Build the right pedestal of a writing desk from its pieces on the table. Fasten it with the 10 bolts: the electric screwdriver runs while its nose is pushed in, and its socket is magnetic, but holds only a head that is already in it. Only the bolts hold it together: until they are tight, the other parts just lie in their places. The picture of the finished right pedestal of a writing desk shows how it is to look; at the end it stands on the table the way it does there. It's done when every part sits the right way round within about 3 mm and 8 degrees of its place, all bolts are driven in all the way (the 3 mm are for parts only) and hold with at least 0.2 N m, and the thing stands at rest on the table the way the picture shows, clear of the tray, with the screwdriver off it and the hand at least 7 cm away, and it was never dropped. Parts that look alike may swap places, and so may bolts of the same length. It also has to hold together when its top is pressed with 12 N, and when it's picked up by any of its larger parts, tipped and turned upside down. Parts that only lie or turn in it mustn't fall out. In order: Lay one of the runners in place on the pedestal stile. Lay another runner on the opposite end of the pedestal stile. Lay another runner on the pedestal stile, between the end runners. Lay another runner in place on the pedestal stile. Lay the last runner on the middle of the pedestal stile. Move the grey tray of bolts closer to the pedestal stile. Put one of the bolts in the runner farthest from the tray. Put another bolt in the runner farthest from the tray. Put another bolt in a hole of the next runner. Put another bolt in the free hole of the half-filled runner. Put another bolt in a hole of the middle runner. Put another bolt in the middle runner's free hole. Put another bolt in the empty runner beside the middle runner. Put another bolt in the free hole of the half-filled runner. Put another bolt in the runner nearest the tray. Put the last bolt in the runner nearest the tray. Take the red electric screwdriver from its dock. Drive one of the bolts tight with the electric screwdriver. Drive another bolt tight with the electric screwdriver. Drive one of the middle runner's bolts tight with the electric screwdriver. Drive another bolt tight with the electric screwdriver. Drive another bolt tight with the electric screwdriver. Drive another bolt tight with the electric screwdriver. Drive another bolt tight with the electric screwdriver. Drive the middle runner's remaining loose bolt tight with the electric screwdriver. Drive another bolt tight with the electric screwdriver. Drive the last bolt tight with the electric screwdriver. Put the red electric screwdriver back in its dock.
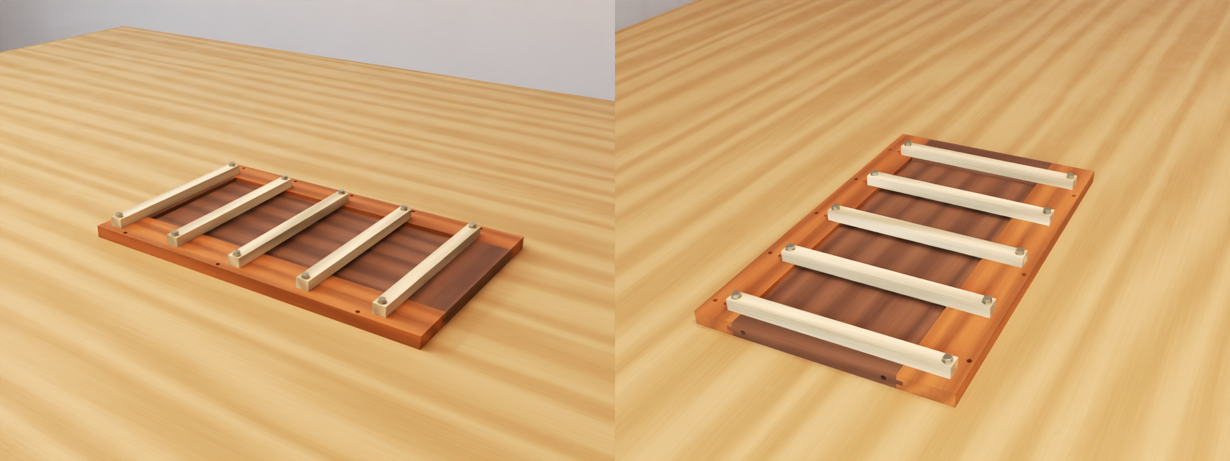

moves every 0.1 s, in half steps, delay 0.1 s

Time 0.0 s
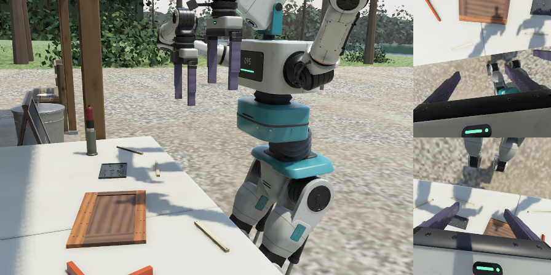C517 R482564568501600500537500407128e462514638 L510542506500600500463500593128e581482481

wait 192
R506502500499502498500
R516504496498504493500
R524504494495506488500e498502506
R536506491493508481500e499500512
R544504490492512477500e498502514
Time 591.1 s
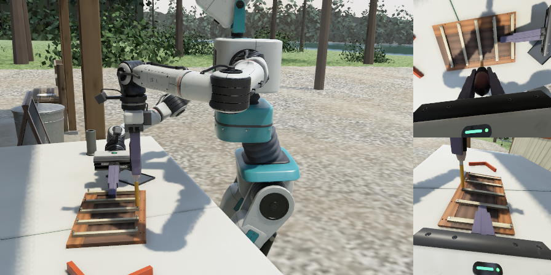C517 R431628515514546412401500485000e467578630 L453601497502600500484500599030e512538452

hold
hold
hold
L498510499
hold
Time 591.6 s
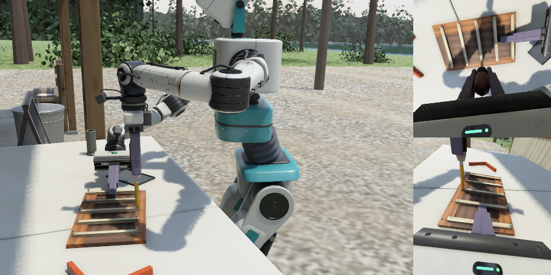C517 R431628515514546412401500485000e467578630 L453601497502600500484500599030e512538452

L498510501
hold
hold
hold
hold
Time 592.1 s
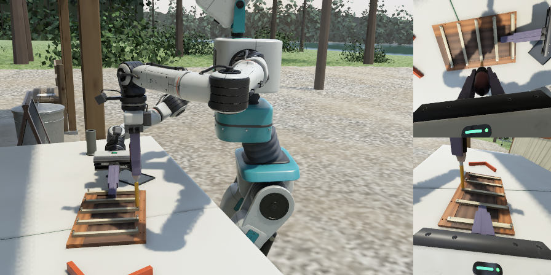C517 R431628515514546412401500485000e467578630 L453601497502600499484501599030e512538452

L498510499
L499510498
hold
hold
L498510499
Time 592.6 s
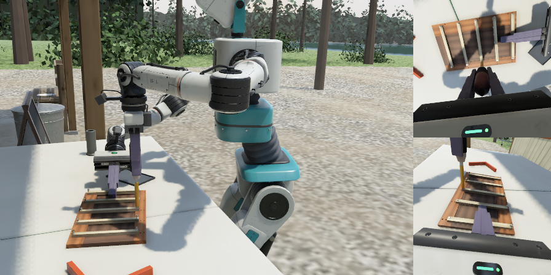C517 R431628515514546412401500485000e467578630 L453601497502600500484500599030e512538452

hold
hold
hold
L498510499
hold
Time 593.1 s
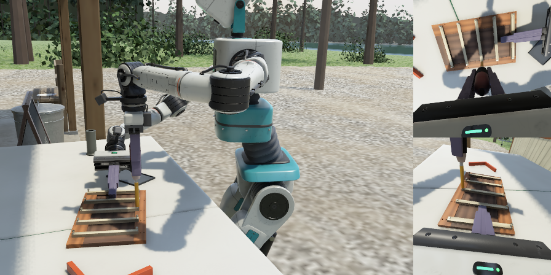C517 R431628515514546412401500485000e467578630 L453602497502600500484501599030e512538452

hold
L498510499
hold
L498510499
hold
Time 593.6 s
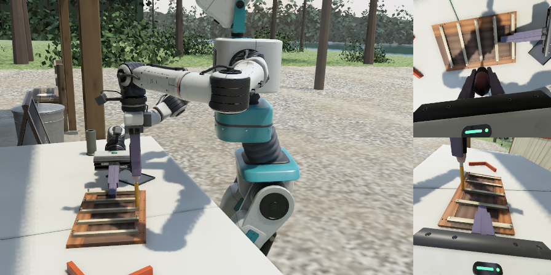C517 R431628515514546412401500485000e467578630 L453602497502600500484501599030e512538452

L498510499
hold
hold
hold
L498510499
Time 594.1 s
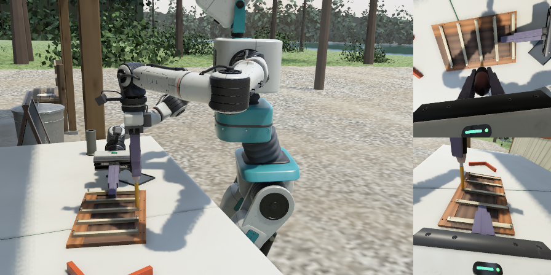C517 R431628515514546412401500485000e467578630 L453602497502600500484501599030e512538452

hold
hold
L498510499
hold
hold
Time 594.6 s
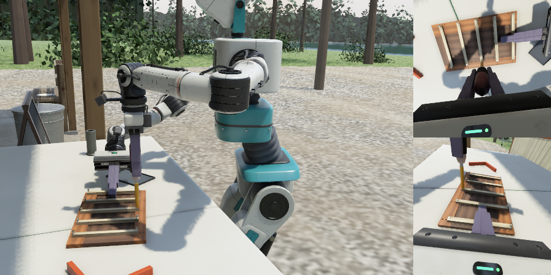C517 R431628515514546412401500485000e467578630 L453602497502600500484501599030e512538452

L498510499
hold
L498510499
hold
L498510499
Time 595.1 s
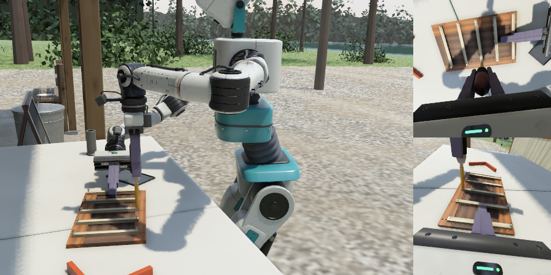C517 R431628515514546412401500485000e467578630 L453602497502600500484501599030e512538452

hold
hold
L498510499
hold
hold
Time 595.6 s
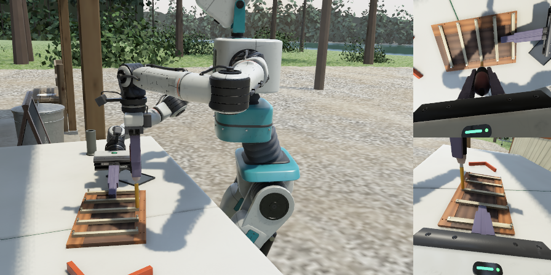C517 R431628515514546412401500485000e467578630 L453602497502600500484501599030e512538452

hold
hold
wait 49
L498508499
L498506499
L498500499
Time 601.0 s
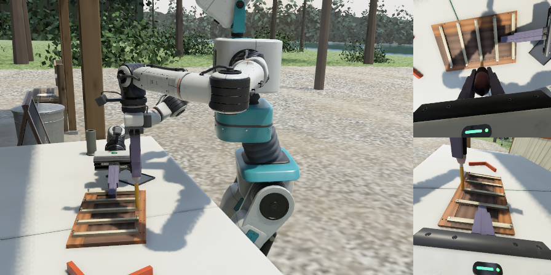C517 R431628515514546412401500485000e467578630 L453602497502600500484501599030e512538452

L498496499
L498492499
L499484498
L501480490
L502484480
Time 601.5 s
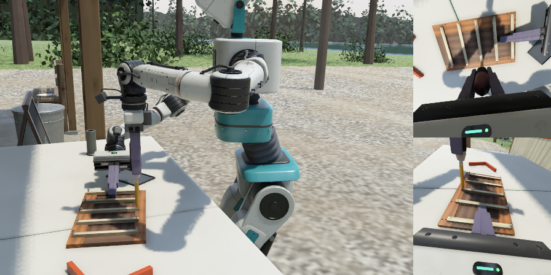C517 R431628515514546412401500485000e467578630 L453600497501600500484500599030e512538452

L502490463
L505494447
L507498446
L506502450
L504508464
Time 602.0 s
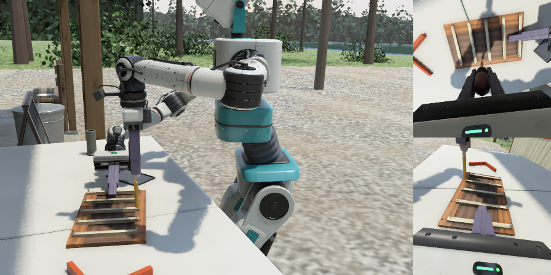C517 R431628515514546412401500485000e467578630 L455597487502600501484500599030e520535450

L502510478
L499510489
L497508495
L498506499
L498506499
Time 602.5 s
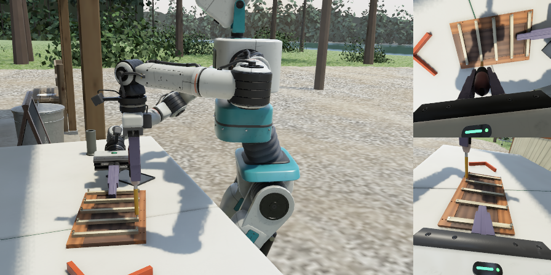C517 R431628515514546412401500485000e467578630 L456599481502600500484500599030e523535450

hold
L498502499
hold
L498502499
hold
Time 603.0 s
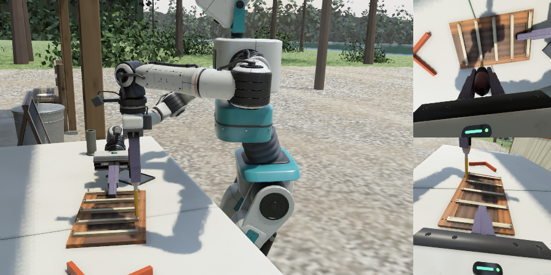C517 R431628515514546412401500485000e467578630 L456600481502600500484500599030e523535450

hold
hold
hold
hold
hold
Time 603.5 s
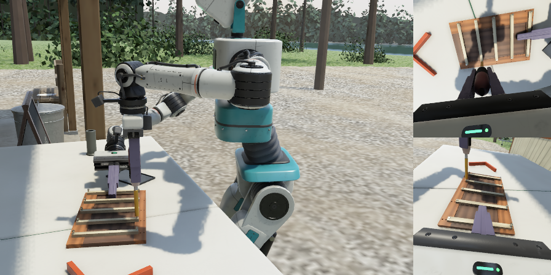C517 R431628515514546412401500485000e467578630 L456600481502600500484500599030e523535450

hold
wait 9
L499502496
hold
L501502498
hold
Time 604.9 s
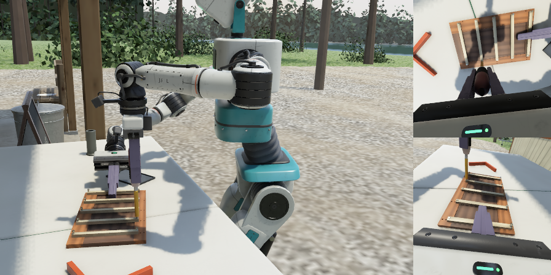C517 R431628515514546412401500485000e467578630 L456600481502600500484500599030e523535450

L499500502
L497500503
hold
L494500498
L495500496
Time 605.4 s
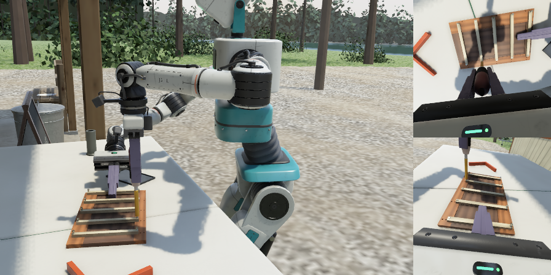C517 R431628515514546412401500485000e467578630 L456600482502600500484501599030e523535450

L497500495
L499502498
L501502498
L500506500
L498510499
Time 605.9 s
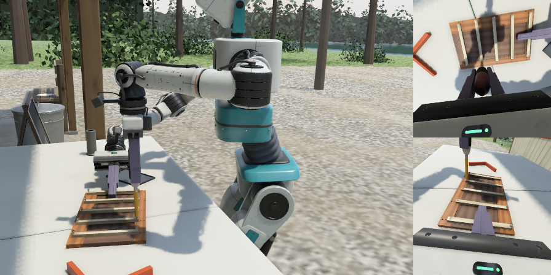C517 R431628515514546412401500485000e467578630 L456600481501600500484500599030e523535450

L498510499
hold
hold
L498506499
L498502499
L498500499
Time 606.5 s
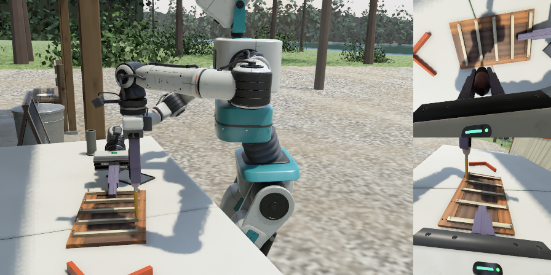C517 R431628515514546412401500485000e467578630 L456600481501600500484500599030e523535450

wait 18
L498504499
L498506499
L498508499
L499510498
L499510498
L499510498
